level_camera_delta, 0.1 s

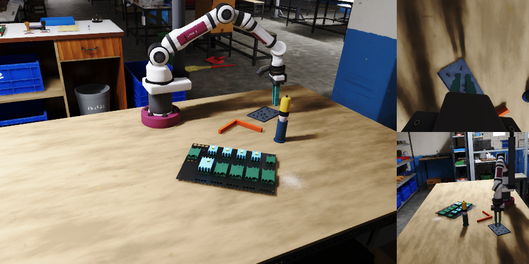R 365 561 1360, 9 100 2, 17 0 -99, 11. Camera 621, 1 47 88, 100 -2 0

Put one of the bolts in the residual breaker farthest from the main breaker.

R498501500500497500500
